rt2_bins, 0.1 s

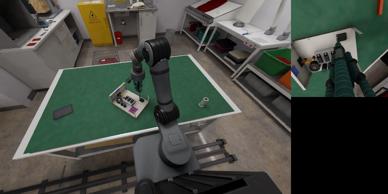R 545 86 157, -1 0 -100, -27 -96 0, 30. Base. Camera 13 153 772, 58 -13 -80, -22 -98 0

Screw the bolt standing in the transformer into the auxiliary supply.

0 128 128 127 128 128 128 254 128 128 128
